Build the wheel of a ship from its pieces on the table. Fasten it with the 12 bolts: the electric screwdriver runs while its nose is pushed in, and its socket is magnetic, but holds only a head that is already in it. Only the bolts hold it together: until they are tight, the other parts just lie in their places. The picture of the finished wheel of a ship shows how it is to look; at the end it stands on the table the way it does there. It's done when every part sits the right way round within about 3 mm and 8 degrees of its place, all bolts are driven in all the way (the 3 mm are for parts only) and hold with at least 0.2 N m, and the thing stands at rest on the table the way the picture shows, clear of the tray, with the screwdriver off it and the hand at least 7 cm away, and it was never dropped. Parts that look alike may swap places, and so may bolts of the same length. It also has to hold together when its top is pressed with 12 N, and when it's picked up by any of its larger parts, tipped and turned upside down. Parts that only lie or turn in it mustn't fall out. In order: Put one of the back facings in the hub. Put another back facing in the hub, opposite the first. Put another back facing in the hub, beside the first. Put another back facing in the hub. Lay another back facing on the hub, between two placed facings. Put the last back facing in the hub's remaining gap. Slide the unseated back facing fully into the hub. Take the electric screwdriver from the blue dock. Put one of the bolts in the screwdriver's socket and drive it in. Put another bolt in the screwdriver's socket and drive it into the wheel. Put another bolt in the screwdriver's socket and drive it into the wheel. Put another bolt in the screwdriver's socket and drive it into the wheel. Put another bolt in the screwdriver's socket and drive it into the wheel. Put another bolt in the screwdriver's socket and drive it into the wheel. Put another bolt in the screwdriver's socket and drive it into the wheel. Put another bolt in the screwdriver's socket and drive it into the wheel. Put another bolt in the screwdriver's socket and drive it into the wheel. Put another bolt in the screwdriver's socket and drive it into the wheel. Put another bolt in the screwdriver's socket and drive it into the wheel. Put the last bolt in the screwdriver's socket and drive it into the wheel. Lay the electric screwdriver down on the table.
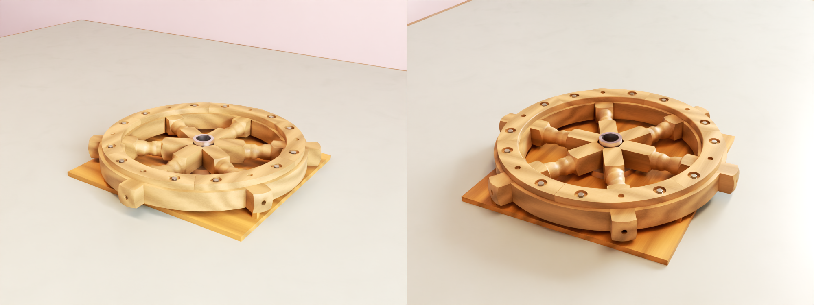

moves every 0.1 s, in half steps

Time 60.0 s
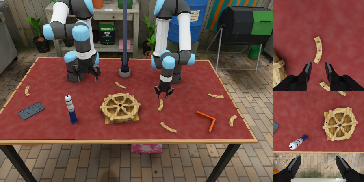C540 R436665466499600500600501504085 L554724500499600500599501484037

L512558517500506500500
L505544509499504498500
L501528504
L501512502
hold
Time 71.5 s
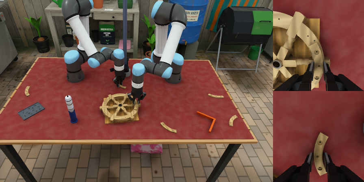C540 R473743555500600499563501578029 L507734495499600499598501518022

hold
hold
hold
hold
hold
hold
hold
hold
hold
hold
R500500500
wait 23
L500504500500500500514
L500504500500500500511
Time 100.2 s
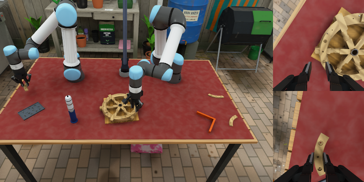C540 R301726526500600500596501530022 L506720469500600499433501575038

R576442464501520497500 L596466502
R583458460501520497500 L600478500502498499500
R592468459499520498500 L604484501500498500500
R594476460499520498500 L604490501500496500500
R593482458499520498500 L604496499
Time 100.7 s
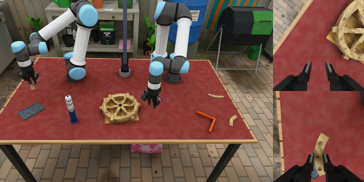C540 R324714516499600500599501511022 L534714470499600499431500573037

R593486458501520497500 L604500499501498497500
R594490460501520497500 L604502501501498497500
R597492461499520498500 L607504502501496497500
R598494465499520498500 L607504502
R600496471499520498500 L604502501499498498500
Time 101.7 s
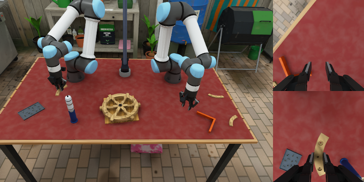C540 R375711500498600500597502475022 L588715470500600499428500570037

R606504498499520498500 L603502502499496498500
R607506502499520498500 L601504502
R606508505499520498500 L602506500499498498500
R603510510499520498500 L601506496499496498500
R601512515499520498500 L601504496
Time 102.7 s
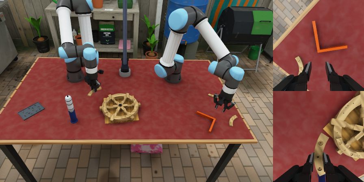C540 R434716506498600499579501439022 L648718471500600500424500565037

R602524523501520496500 L598522501500496500500
R597530523501520497500 L591528499
R584538521499518498500 L580534499499498498500
R562544514499514496500 L561540499499498498500
R539546509501510496500 L544540499499498498500
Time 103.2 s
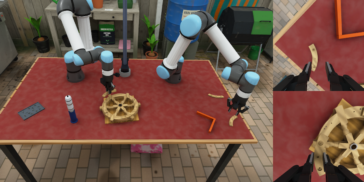C540 R458725512498600498568500426022 L671727471499600500423500564037

R518538504 L523536500
R507528502499502498500 L511526500
R502514499 L503514501
hold
hold
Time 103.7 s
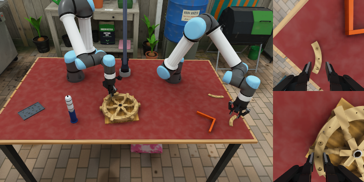C540 R460731513500600499566499425022 L674733471500600500422500563037

hold
hold
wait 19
R500504500 L501512502
R501508502 L501526504
R501508502 L501538504
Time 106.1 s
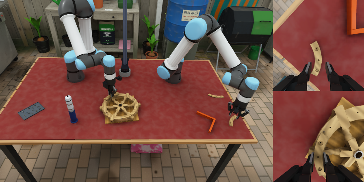C540 R460732513500600499566499425022 L674736471500600500422500563037

R500506500501500497500 L501540502
R501506497 L501534502
R501506497500500500500 L501524502500500500492
R501504497 L502512499
R501504497
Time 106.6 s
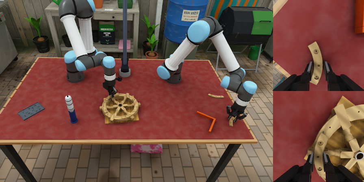C540 R461733512500600499566499425022 L675743471500600500422500563029

R502504499
R502504499 L500500500499500498480
R500504500
R499506498 L498500501500500500500
hold
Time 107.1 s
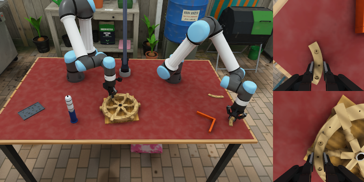C540 R461734512500600499566499425022 L674743472500600500422501563022

R500504500 L500500500
hold
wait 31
R500504500500500500514
R500504500500500500511
hold
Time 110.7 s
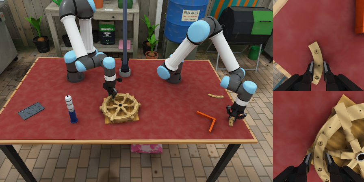C540 R461735512500600499566499425034 L675743472500600500422501563022

hold
R500494500 L500492500
R500478500 L501476502
R497454497500502500500 L497456503500502500500
R487432494500506500500 L483436506500508500500
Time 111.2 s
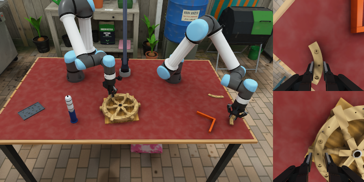C540 R460730512500600499565499424034 L674738472501600499423501564022

R474416488500512500500 L463426509500512500500
R460410482500518500500 L441424513500516500500
R448412478501520502500 L422436519503518501500
R438416475503522501500 L409448524503518501500
R432424471503522501500 L403464526501518502500
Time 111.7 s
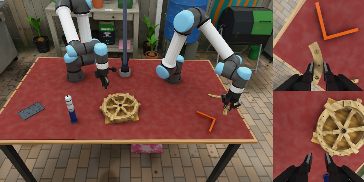C540 R449706507501600498552498415034 L657720476501600499433501574022

R427430469501522504500 L399476525501520502500
R425432467501522504500 L397484526500518500500
R422436466501524502500 L397492526503518501500
R420436465501524502500 L396498524503520501500
R418436466503522501500 L396502524501520502500
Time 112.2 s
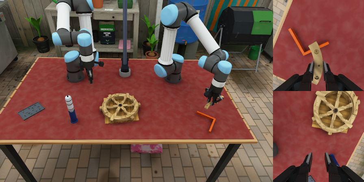C540 R428688498500600499533499406034 L629716483501600500448501585022

R420436467503522501500 L397502526501518502500
R423442468501524504500 L395500527501518502500
R429448468501522504500 L395500527501520502500
R437456473501520502500 L397504526501520502500
R450466480501518502500 L399504525501518502500
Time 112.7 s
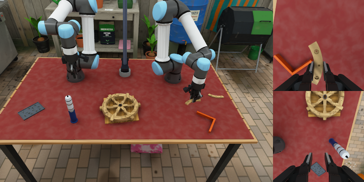C540 R408673490500600500513500401034 L600717490501600500464501593022

R465474485501512502500 L399502525499518503500
R480484490 L398502524499518503500
R492494494501502502500 L397502522501520502500
L398504524501520502500
R500500500500500500500 L397502526501518502500
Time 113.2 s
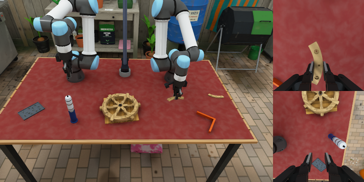C540 R403669488499600500508500400034 L572718497501600499481501598022

L397500526501518502500
L398500524499520503500
L397500522499520503500
L393500521501518502500
L394500523501518504500
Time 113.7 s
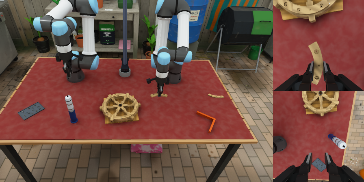C540 R403669488499600500508500400034 L544718504501600499499501600022

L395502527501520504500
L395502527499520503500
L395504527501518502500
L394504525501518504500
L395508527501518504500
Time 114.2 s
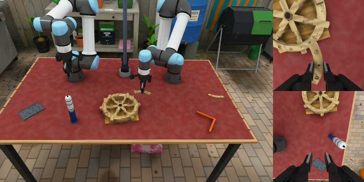C540 R403669488499600500508500400034 L515718511501600500517500599022

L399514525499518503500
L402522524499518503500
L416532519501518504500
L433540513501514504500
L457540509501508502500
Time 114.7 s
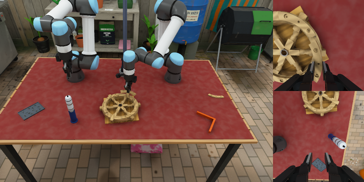C540 R403669488499600500508500400034 L491725517500600500533500595006

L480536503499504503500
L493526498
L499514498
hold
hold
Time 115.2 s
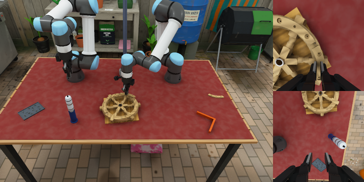C540 R403669488499600500508500400034 L489731518499600499534501594009

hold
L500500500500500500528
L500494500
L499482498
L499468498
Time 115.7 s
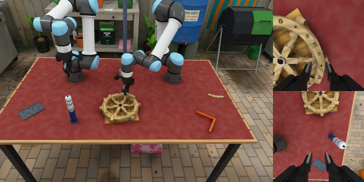C540 R403669488499600500508500400034 L489729517499600499534501594037

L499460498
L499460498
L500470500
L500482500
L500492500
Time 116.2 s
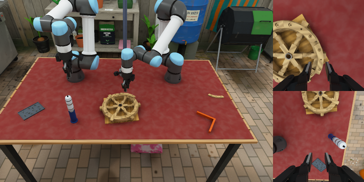C540 R403669488499600500508500400034 L489720517499600499534501594037

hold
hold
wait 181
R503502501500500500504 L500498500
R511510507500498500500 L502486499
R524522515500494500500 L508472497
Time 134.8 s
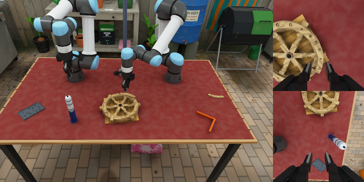C540 R404670489499600500508500400034 L489719517499600499534501594037

R538534525500488500500 L528460488500498500500
R550544533500484500500 L551458477502494499500
R561556540500482500500 L575464471502490499500
R566562542500482500500 L586474467500488500500
R567564544499480498500 L592480465499486498500
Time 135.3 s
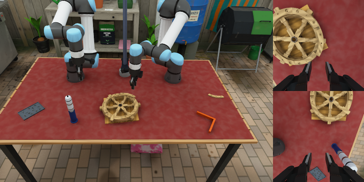C540 R419683498498600500523501403038 L504709511498600499528501596037

R565564545499480498500 L592482465501484497500
R564566543499480498500 L594482465501484497500
R565566540499480498500 L595482462499486498500
R563566541499480498500 L593482463499486498500
R562566542499480498500 L590482461501486497500
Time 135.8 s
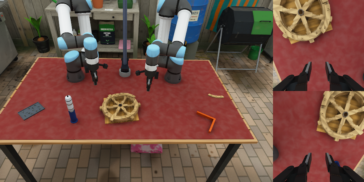C540 R434700508498600500539501408038 L527705503499600499516501599037

R561570540499480498500 L587484465501484497500
R558574537499480498500 L580486467499484498500
R552578532499480498500 L569486473499486498500
R545578531499480498500 L558490477501490497500
R534570524499482498500 L543492483501492497500
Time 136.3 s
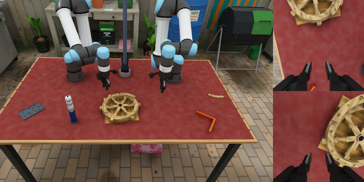C540 R451722519498600500557501418038 L550700494499600500502500600037

R522558515499486498500 L528494490
R511544507499490498500 L516498497499498498500
R503530503499494498500 L506500498
R500516500
hold
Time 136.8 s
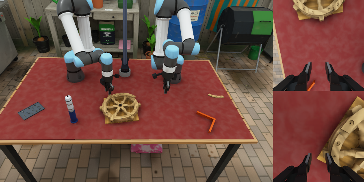C540 R454733521498600499564501423038 L554700492500600500499500600037

hold
hold
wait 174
R500490500
R501480502
R501492502
